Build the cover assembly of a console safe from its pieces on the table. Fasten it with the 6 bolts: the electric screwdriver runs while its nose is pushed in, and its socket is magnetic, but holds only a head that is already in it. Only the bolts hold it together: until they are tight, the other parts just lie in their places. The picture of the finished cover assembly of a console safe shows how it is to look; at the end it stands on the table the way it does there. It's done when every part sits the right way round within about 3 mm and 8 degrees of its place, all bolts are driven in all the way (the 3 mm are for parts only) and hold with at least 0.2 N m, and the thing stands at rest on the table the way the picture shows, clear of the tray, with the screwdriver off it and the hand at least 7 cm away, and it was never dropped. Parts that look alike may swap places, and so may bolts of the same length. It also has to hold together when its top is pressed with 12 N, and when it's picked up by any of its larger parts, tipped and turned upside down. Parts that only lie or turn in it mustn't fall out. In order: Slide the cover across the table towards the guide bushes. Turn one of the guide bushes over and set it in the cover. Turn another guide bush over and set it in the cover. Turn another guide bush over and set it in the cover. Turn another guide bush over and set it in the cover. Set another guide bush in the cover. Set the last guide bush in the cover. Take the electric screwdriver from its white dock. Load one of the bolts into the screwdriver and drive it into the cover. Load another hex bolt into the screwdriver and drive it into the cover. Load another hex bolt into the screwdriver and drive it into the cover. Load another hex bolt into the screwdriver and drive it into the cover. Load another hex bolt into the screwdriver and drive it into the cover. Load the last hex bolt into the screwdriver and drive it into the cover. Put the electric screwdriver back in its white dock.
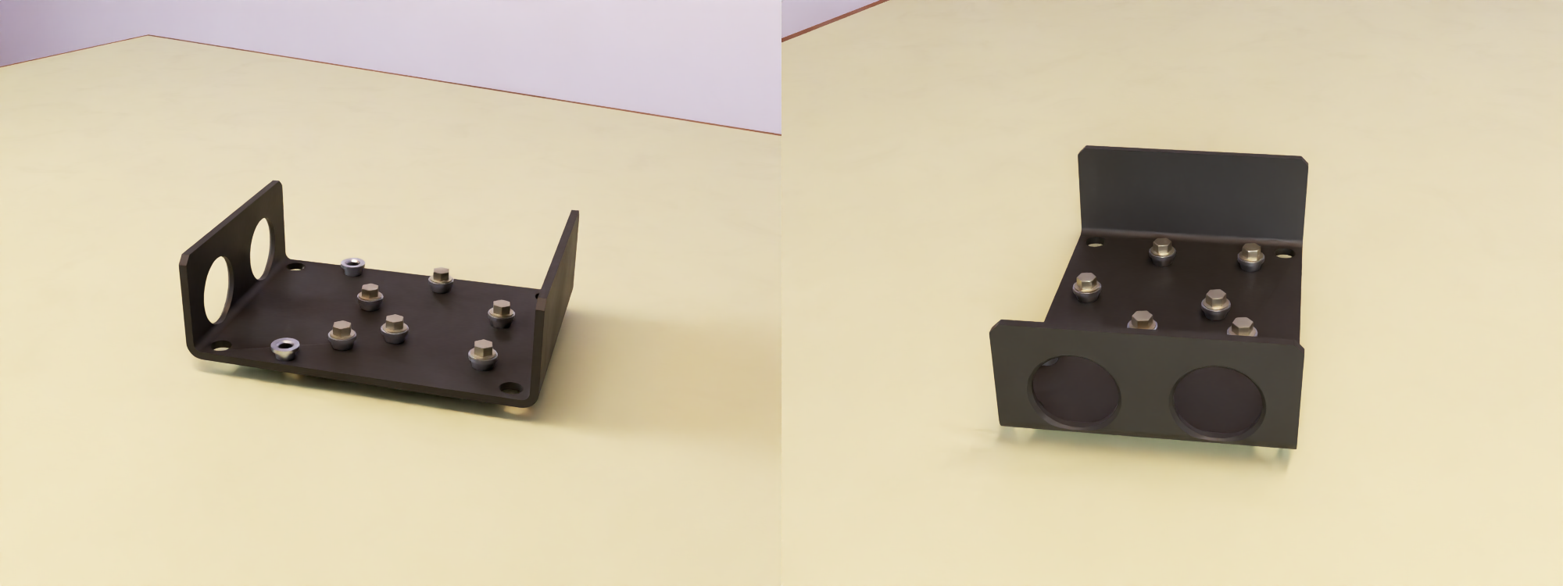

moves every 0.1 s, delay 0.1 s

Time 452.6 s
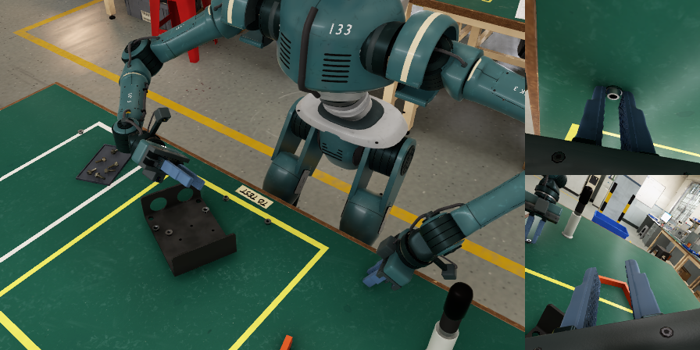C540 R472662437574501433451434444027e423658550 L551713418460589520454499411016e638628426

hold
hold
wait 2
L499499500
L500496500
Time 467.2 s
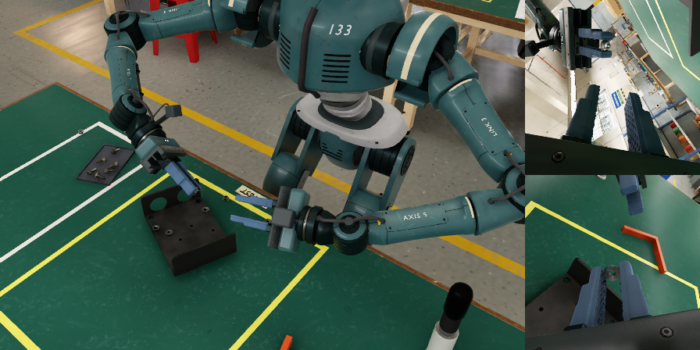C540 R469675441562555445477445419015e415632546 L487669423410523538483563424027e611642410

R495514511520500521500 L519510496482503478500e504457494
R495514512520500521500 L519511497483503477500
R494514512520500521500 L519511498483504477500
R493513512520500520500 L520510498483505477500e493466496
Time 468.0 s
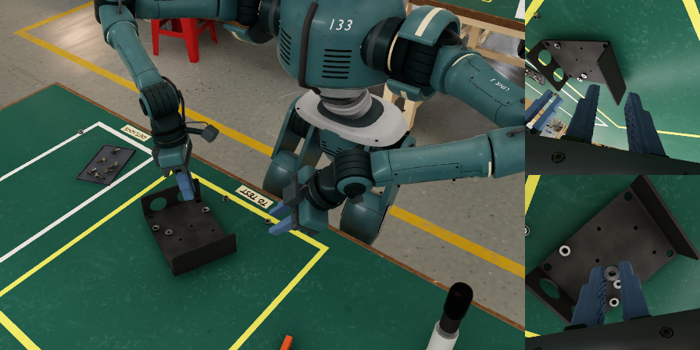C540 R462689453512599492498493400015e421609522 L505677420454587519500521402027e607613406

R496519506509500510500e511499479 L523506498487508476500
R497521505506500506500 L523506498488508475500
R498523502503500503500 L521504497489508477500
R500527502 L518504497491507480500
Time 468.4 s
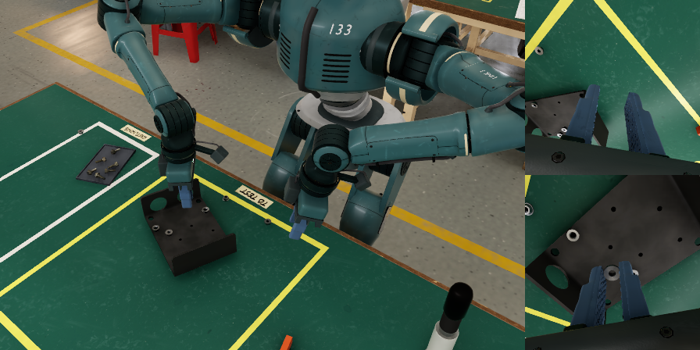C540 R460699455501600503498503400015e424611515 L515679419489599504492504400027e596604405

R500524500 L512503498494506486500
R500521500 L508502499496504490500
R500515500 L505501499
R500510500 L502500500499500498500
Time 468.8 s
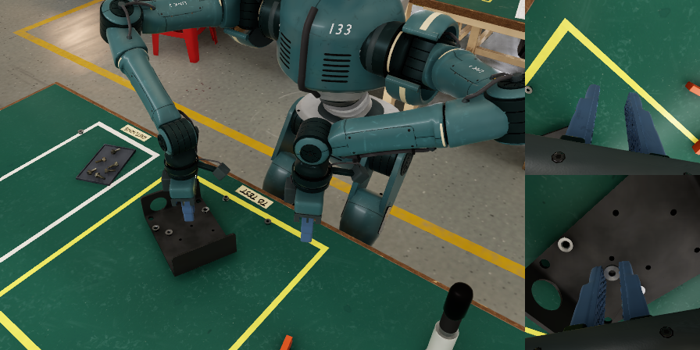C540 R460708456501600503498503400015e424616513 L519680418505600498487498401027e590601405

R500505500
R500502500
hold
hold
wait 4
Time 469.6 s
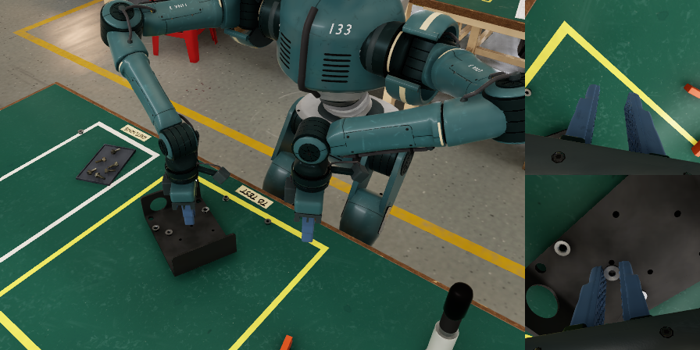C540 R460709456501600503498503400015e424617513 L519680418506600497487498401027e590601405

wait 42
R500502500
R500504500
R501507500
R501508500
R500508500
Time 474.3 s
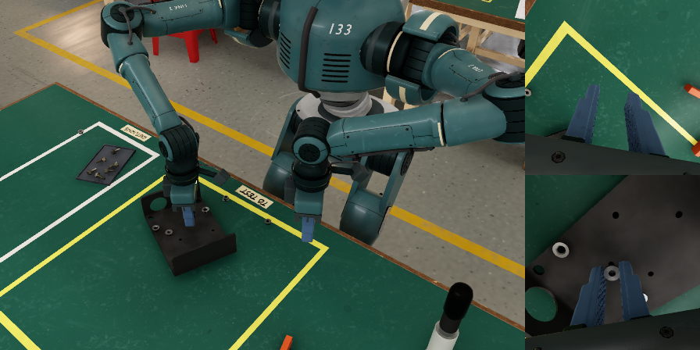C540 R461711456501600503498503400015e425618512 L519680418506600497487498401027e590601405

R499506500
R499505500
R500504500
R501503500
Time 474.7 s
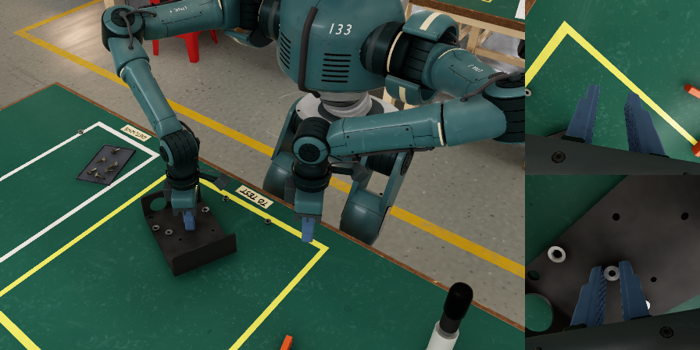C540 R460714456501600503498503400015e425620512 L519680418506600497487498401027e590601405

hold
hold
R500501500500500500514
R500501500500500500508
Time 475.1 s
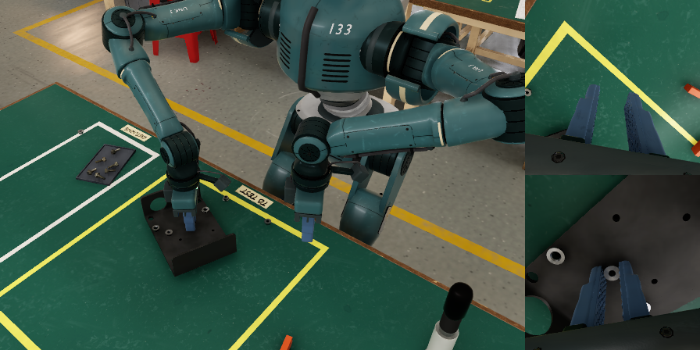C540 R460714456501600503498503400016e425620512 L519680418506600497487498401027e590601405

hold
hold
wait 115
R500497500
R501493500
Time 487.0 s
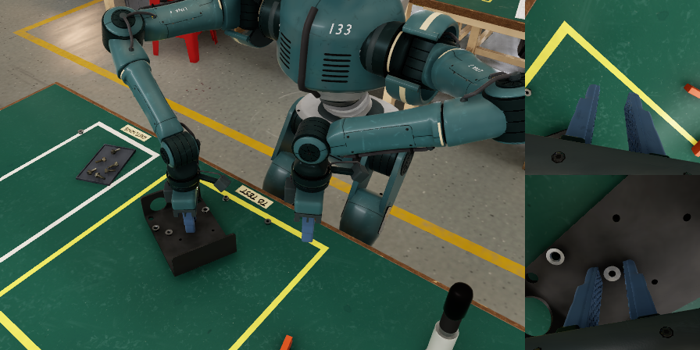C540 R460714456501600503498503400023e425620512 L519680418506600497487498401027e590601405

R500486499
R499479499
R498472501
R499467502500499500507
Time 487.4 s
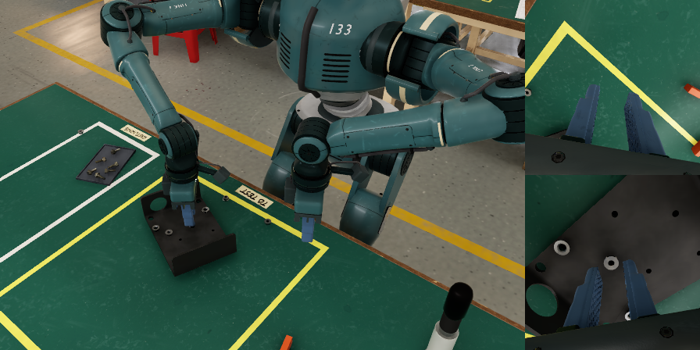C540 R460706455501600503498503400023e424615514 L519680418506600497487498401027e590601405

R502468504502495499500e499481506
R505473507504490498500
R509480510507483496500
R512487515509476494500
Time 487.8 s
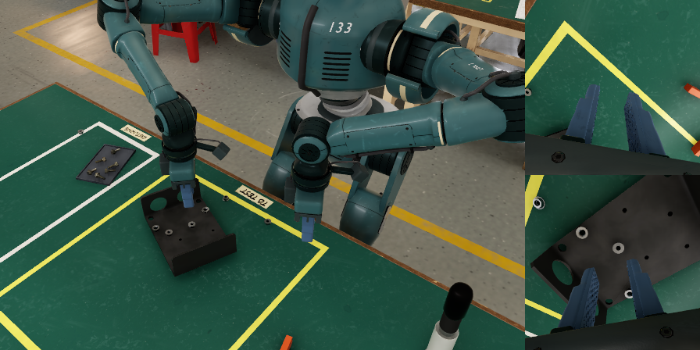C540 R462694459503600509513508401030e424609516 L519680418506600497487498401027e589600405

R514492517510472492500
R515495519511469491500
R516497519511467489500
R517498520511468487500
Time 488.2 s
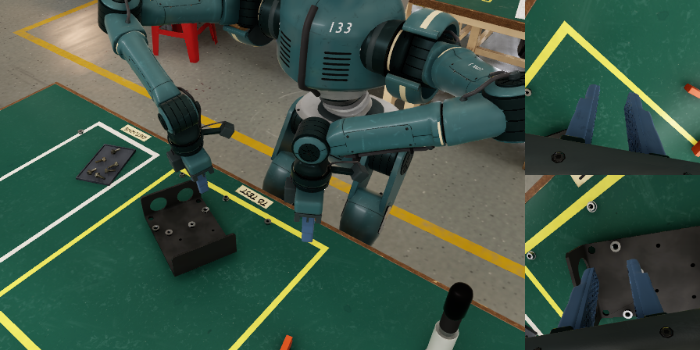C540 R468690469509596527557517420030e424611514 L519680418506600497487498401027e589600405

R516499520510469486500
R515499520509471485500e503508493
R513502517507476486500
R510508514506481489500
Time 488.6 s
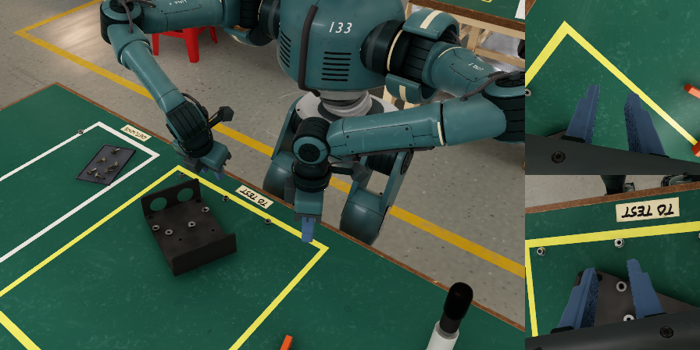C540 R474689478514589544588510453030e425615511 L519680418506600497487498401027e589600405

R507514510504487493500
R505519506502493496500
R502522503
R501524501
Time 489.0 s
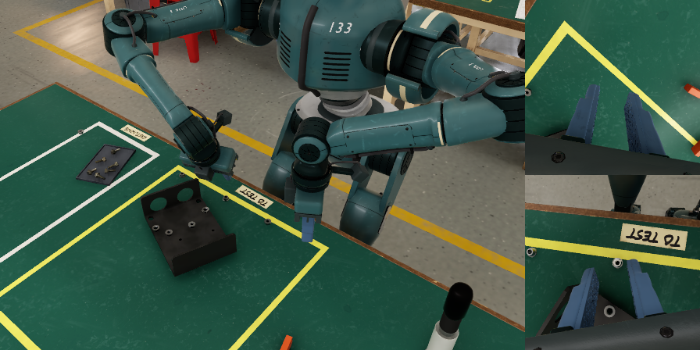C540 R476696481514586550594505465030e426621509 L519680418506600497487498401027e589600405

R500523500
R500520500
R500515500
R500510500
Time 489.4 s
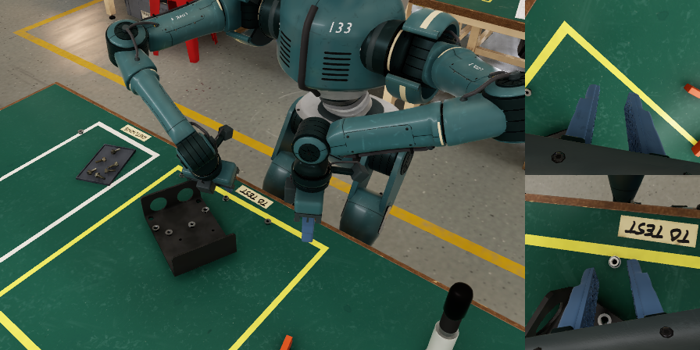C540 R476705482514586550594505465030e427627508 L519680418506600497487498401027e589600405

R500505499
R500502499
hold
hold
hold
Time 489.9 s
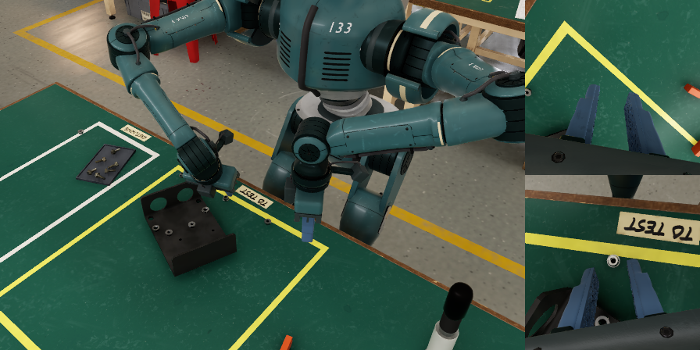C540 R476706481514586549594505465030e427627508 L519680418506600497487498401027e589600405

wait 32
R500501501500500500494
R501503502
R502507504
R503511507
R503513509
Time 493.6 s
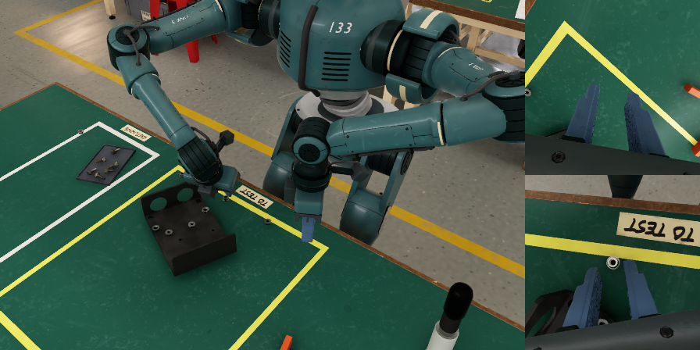C540 R476709482514586549594505465024e427629508 L519680418506600497487498401027e589600405

R502514509e499504501
R501513508 Le501500501
R501510505
R501507504
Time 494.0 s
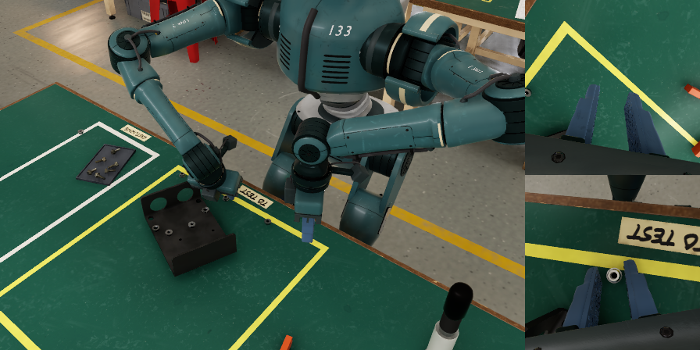C540 R477714486514586549594505465024e427630509 L519680418506600497487498401027e590600405

R501506502
hold
hold
R500503501500500500492
hold
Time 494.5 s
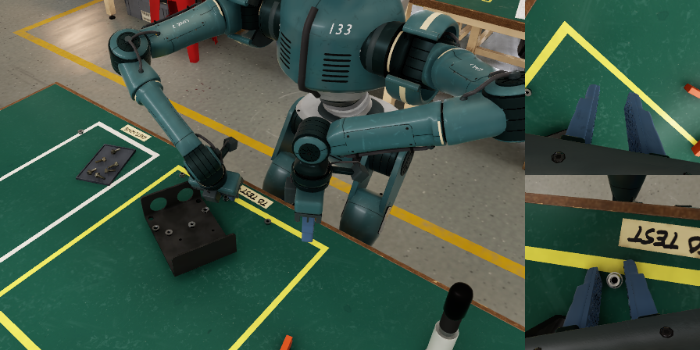C540 R477716487514586549594505465024e427631509 L519680418506600497487498401027e590600405

hold
R499503501
R499503501500500500483
hold
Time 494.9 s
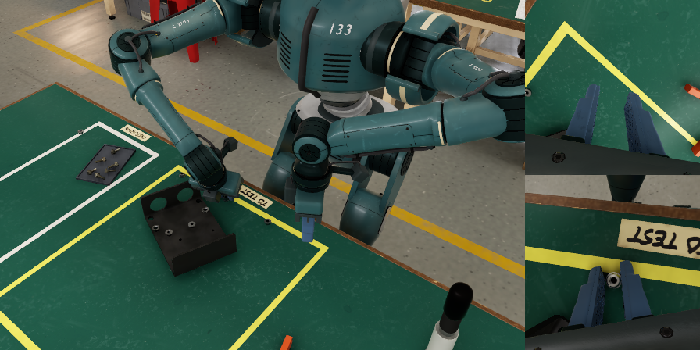C540 R478715487514586549594504465015e427631509 L519680418506600497487498401027e590600405

hold
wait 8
L499500500
R499499501 L497499501502500503500
R499495501 L493499502504499506500
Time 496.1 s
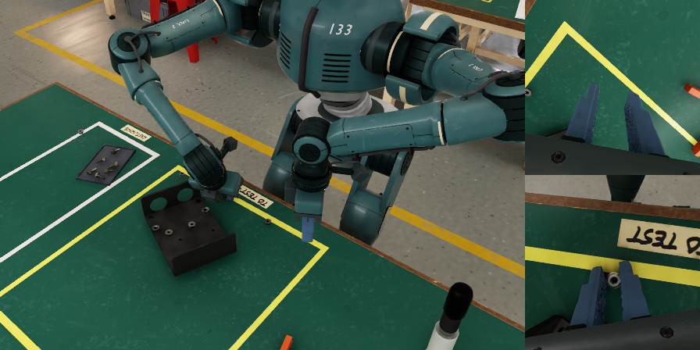C540 R478716487515586549594504465015e427631509 L519680418505600498487498401027e590601405

R500486500 L488498503507497510500
R500478499 L483497504510496513500
R500471499 L478496505513496517500
R501468499 L474494506515495520500
